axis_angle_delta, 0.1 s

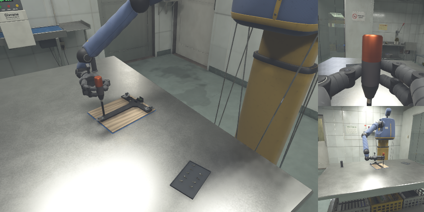R 788 -374 187, 1 100 3, 100 -1 -1, 29, tips 0 -27 176, 15 25 178, -15 25 178. Base. Camera 1064 524 669, -48 -69 -54, -82 57 0

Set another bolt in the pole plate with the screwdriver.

position: 0.0 0.0 0.1; gripper: 1.4; thumb: 0.0 2.0 -0.7; index: 0.0 -1.5 -0.5; middle: 0.0 -1.7 -0.6
